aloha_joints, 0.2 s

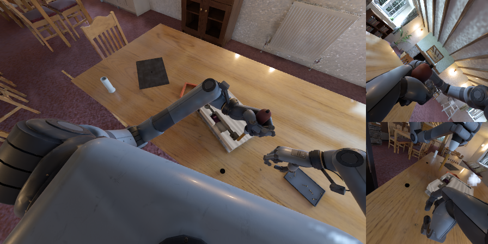R joints -24 62 5 126 94 -75 -49, 325 -304 86, -22 5 -97, 32 95 -3, 3, tips 17 33 107, 25 60 109, 6 44 75, -13 40 67. L joints 19 12 -34 113 106 -71 30, 305 -153 310, -91 -42 3, -42 91 -3, 0, tips 38 -57 105, 24 -36 71, 6 -35 70, -12 -31 66. Torso joints 673. Base. Head 21 62. Camera 110 23 648, 44 17 -88, 36 -93 0
[0.332, 0.216, -0.586, 1.978, 1.854, -1.245, 0.522, 0.00, 0.038, -0.057, 0.105, 0.024, -0.036, 0.071, 0.006, -0.035, 0.070, -0.012, -0.031, 0.066, -0.420, 1.090, 0.081, 2.206, 1.638, -1.301, -0.854, 0.03, 0.017, 0.033, 0.107, 0.025, 0.060, 0.109, 0.006, 0.044, 0.075, -0.013, 0.040, 0.067, 0.673, 0.000, 0.000, 0.000, 0.366, 1.086]

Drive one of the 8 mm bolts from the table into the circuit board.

[0.334, 0.218, -0.587, 1.981, 1.851, -1.245, 0.523, 0.00, 0.037, -0.062, 0.103, 0.025, -0.044, 0.057, 0.006, -0.043, 0.057, -0.013, -0.041, 0.054, -0.397, 1.063, 0.005, 2.148, 1.593, -1.269, -0.900, 0.03, 0.017, 0.033, 0.107, 0.025, 0.060, 0.109, 0.006, 0.044, 0.074, -0.013, 0.041, 0.066, 0.673, 0.000, 0.000, 0.000, 0.366, 1.086]
